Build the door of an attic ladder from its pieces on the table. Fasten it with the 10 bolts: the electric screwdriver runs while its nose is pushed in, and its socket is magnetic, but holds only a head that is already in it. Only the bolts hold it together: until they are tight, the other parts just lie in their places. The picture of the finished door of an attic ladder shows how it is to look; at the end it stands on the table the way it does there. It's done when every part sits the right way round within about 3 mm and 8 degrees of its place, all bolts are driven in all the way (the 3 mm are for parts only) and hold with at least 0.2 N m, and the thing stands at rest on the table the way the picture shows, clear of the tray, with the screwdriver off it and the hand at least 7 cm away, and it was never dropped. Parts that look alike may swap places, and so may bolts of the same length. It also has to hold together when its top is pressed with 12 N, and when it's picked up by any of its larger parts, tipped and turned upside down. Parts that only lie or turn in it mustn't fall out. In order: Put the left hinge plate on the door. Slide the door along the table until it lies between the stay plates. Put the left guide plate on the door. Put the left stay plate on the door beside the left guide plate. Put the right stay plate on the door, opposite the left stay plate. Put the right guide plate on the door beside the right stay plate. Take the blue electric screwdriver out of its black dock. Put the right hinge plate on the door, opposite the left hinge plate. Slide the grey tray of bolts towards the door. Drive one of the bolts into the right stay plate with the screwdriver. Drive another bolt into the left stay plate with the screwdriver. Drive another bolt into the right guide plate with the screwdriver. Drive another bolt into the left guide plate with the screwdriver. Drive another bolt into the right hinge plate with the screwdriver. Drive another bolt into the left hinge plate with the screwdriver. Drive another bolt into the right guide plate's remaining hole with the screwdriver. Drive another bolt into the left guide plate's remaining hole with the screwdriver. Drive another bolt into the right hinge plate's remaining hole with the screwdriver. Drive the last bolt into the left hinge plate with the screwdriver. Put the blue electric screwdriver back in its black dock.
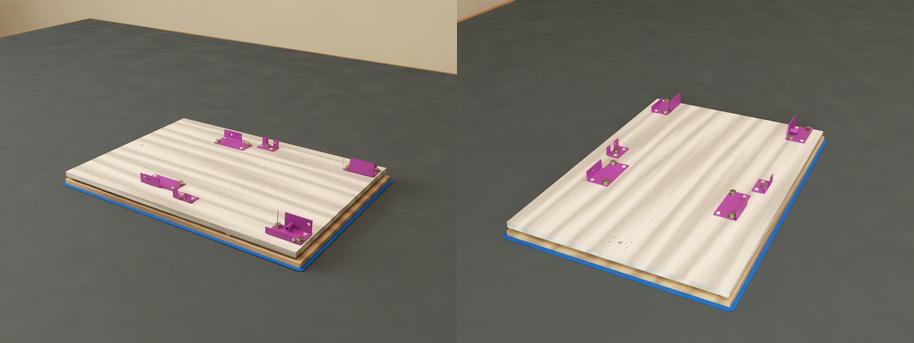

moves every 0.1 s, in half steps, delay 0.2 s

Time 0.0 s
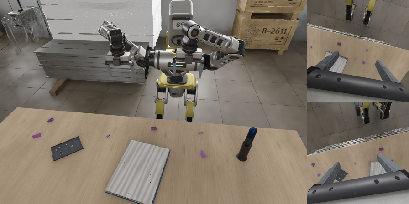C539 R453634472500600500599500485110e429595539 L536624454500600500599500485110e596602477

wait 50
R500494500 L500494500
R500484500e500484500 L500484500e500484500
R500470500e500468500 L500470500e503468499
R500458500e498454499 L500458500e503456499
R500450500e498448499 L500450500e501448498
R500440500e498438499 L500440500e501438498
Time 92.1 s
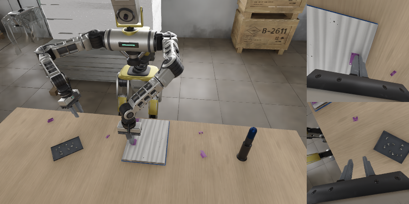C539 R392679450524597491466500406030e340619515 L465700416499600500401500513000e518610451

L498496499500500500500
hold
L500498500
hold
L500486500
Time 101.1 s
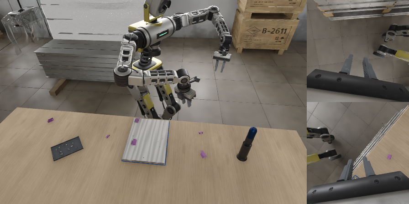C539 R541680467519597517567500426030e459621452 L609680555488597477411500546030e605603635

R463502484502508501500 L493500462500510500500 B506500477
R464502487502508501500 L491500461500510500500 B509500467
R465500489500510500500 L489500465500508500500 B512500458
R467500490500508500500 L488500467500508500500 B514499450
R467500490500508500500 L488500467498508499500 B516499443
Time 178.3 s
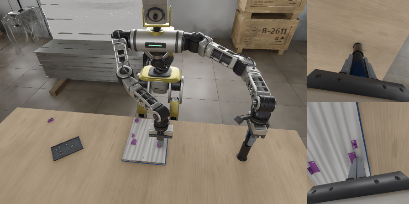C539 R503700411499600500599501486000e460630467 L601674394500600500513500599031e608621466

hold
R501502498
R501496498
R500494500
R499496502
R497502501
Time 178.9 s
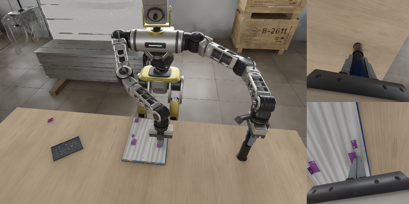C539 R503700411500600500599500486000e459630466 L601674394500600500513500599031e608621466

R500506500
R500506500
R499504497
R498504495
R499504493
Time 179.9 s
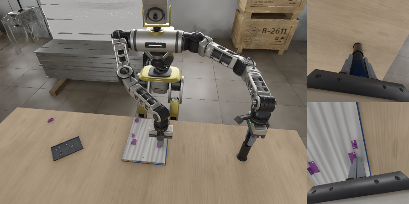C539 R503700411500600501599501486000e460630467 L601674394500600500513500599031e607621466

hold
hold
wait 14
R498508499500500500514
R498504499500500500508
R502500501
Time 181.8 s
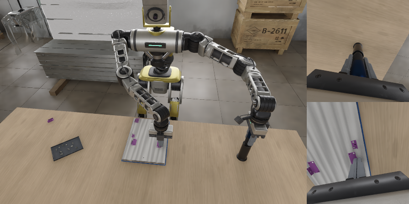C539 R503700411500600500599500486000e459630467 L601674394500600500513500599031e608621466

R503500499498500499507
R500498500
R500498500
hold
hold
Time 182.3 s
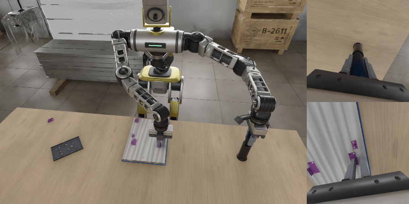C539 R503700411500600499599500486013e459630466 L601674394500600500513500599031e608621466

R500496500
R497476501
R489458504
R465458511500504500500
R435470520502508501500e407498494
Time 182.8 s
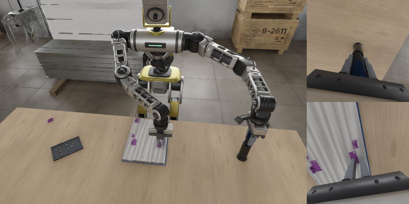C539 R502697412500600499599500486013e457629466 L601674394500600500513500599031e608621466

R411484524502510501500
R399496530500512500505
R392502533500514500500
R389504535503516499500
R392504533503516499500
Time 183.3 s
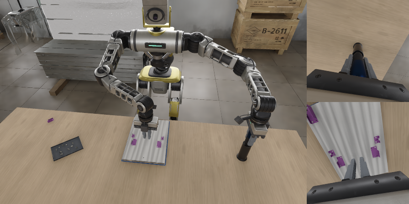C539 R482691418500600499598500478018e433628466 L601674394500600500513500599031e608621466

R394502532502514501503
R392502532502514501500
R391500529502514501500
R392500527500514500500
R394500528500514500504
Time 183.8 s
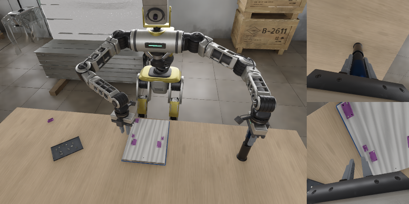C539 R454692427500600500594500465021e406628477 L601674394500600500513500599031e608621466

R395502531502516501500
R394502532502516501500
R396502533500514500500
R397500531500514500504
R396500529502514501500
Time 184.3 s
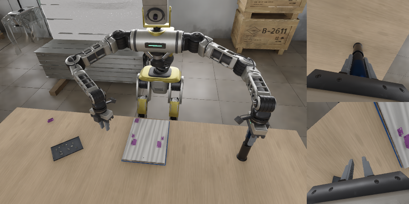C539 R425692435500600500588500453025e388625493 L601674394500600500513500599031e608621466

R395502526502514501500
R396502529500514500500
R396502533500514500504
R394502532500514500500
R395502531500514500500
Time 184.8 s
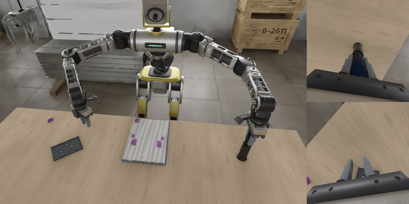C539 R398692444500600500581500442033e378622510 L601674394500600500513500599031e608621466

R395498531501516503500
R392496532502516501503
R392500532500514500500
R393502530500514500500
R394500528499514502500
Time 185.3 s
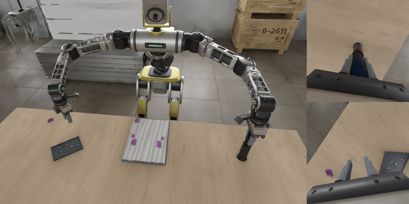C539 R369692453500600500572500431036e374619521 L601674394500600500513500599031e608621466

R396500529499514502504
R403506532500512500500
R416512529500510500500
R444522519
R473528508501502503500
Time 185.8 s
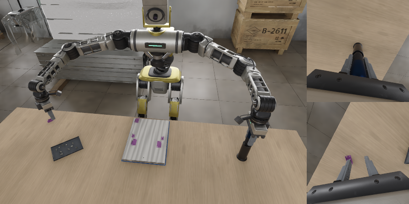C539 R342693461500600500564500423040e373619524 L601674394500600500513500599031e608621466

R491520500
hold
R500500500
hold
hold
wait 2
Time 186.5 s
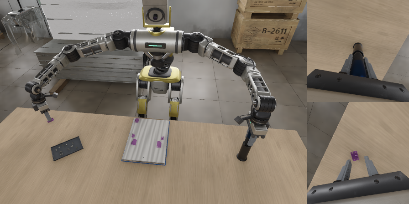C539 R337697463499600500562501422040e374622521 L601674394500600500513500599031e608621466

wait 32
R500500500500502500474
R502508501500500500500
R503520503500498500500
R503526503
R501524503500498500500
R502516501
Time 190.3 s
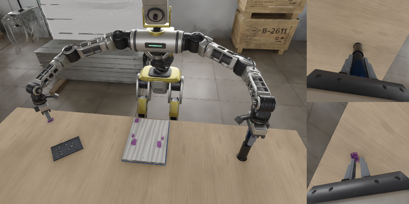C539 R337700464499600500563501422014e374622521 L601674394500600500513500599031e608621466

hold
R500502500
R500500500500500500486
hold
hold
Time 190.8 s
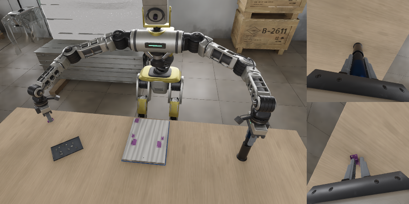C539 R337702464499600500563501423009e375624520 L601674394500600500513500599031e608621466

hold
hold
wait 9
R500484500
R499462497
R509444495500502500500
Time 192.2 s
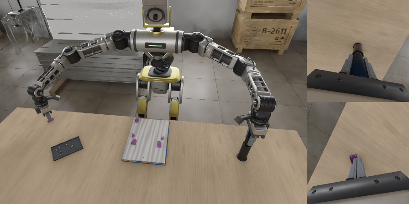C539 R337702464499600500563501423000e375624520 L601674394500600500513500599031e608621466

R527438494500506500500
R555454498500518500500e489470535
R586482498501534498500
R606500496501544498500
R613502497500546500500
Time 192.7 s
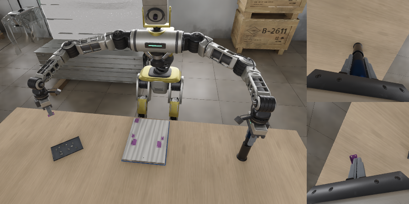C539 R345690463499600500556501417000e373618526 L601674394500600500513500599031e608621466

R615500498500544500500
R613500497501546498500
R613500495501546498500
R612502494501546498500
R612502494500546500500
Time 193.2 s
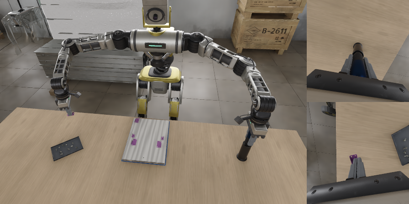C539 R375690462499600500517500402000e372616531 L601674394500600500513500599031e608621466

R611502496500546500500
R611502496501546498500e509510460
R610502493501546498500
R607502490500546500500
R605504494500546500500
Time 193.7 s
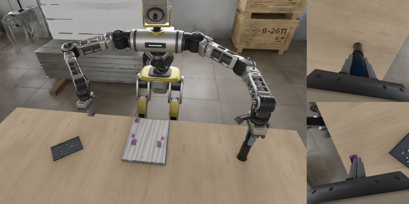C539 R405690460500600500476500403000e373619524 L601674394500600500513500599031e608621466

R607502494501546498500
R609500495501546498500
R610500493500544500500
R610502493500544500500e548528425
R611502496500546500500
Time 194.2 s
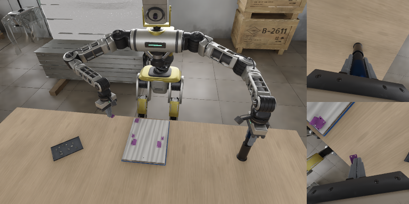C539 R433691458500600501439501421000e380626508 L601674394500600500513500599031e607621466

R606502496500546500500
R607502494500546500500
R607502490500546500500
R609502491500546500500
R611502496500546500500
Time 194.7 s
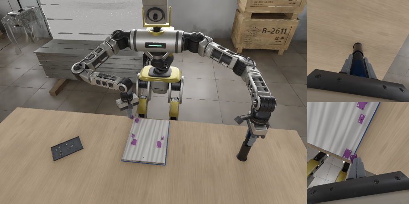C539 R462691456500600501412500452000e395634489 L601674394500600500513500599031e608621466

R613502497500546500500
R612502494500544500500
R605502494498542499500
R596500494498540499500
R579500495500534500500
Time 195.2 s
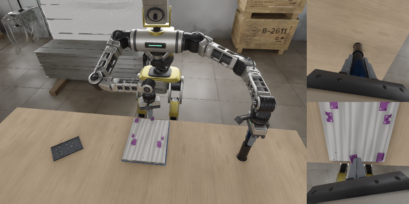C539 R492692454500600501400500491000e420642475 L601674394500600500513500599031e608621466

R556500496500524500500
R531500498498512499500
R513500499
hold
R500500500501500498500
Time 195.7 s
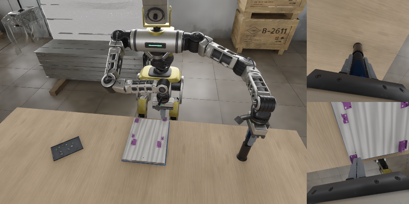C539 R507692453500600500401500514000e438644471 L601674394500600500513500599031e608621466

hold
hold
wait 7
R500504500
R500516500
R497528501
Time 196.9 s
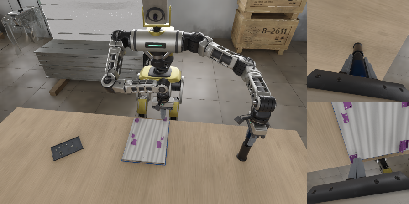C539 R507692453501600500401501514000e438644471 L601674394500600500513500599031e608621466

R497530501
R498524499
R499516497
R501510498
R501504503
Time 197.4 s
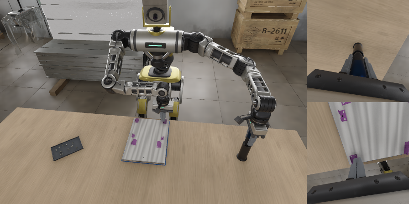C539 R507697453501600500401500513000e437646473 L601674394500600500513500599031e608621466

R500504504
R499504506
R501504507501500503500
hold
R499504506
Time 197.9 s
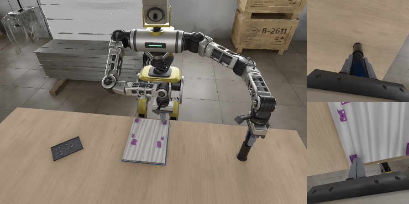C539 R507699453501600500401501514000e437646473 L601674394500600500513500599031e608621466

R498506504
R499508502
hold
R499508502
hold
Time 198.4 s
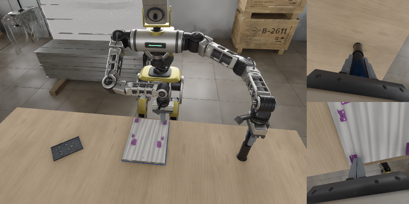C539 R507699453500600500401500514000e438646473 L601674394500600500513500599031e607621466

hold
hold
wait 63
R499506502502500501514 L500496500
R500504500502500501508 L500476500
R501498498 L500452500
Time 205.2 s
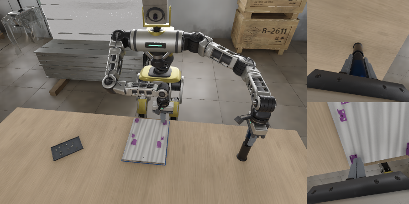C539 R507699453500600500401500514003e438646473 L601674394500600500513500599031e608621466

L500428500
R500498500498500499507 L497418501
L499408502
R500494500 L495404502
R496476500500498500500 L484412502
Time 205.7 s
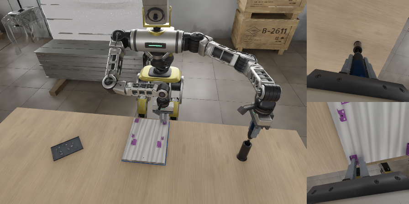C539 R507699453500600500401500514013e438646473 L601659394500600500513500599031e608616465

R485464495500492500507 L463434504
R454474484499478502500 L430466506
R424490474498464504509 L403494508
R408496466498454506500 L391506509e486498487
R404496465499448506508 L392506512
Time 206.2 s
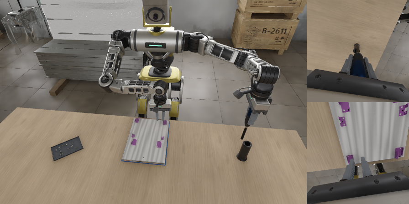C539 R501693451499600499400499503029e434643472 L590643396500600500513500599031e606610463

R401498466499448506500 L393504515e479490482
R399500467499448506508 L392506516
R395498465499448506500 L391502516
R395498465499448506508 L391504516e460494472
R397498466501450507500 L393504515e457482473
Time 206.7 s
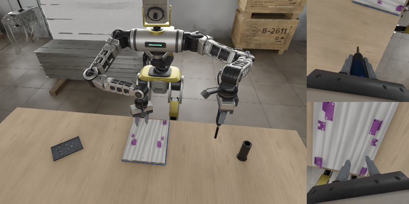C539 R474693442494600497410493457045e415635475 L562644399500600500513500599031e600609458

R399500467500450509509e448478525 L395504515
R400500465500448509500 L393506515e445494472
R397502466502448510508e456484527 L393508515
R396496463502448510500 L392502512e431490472
R396502468503448508508 L392508512
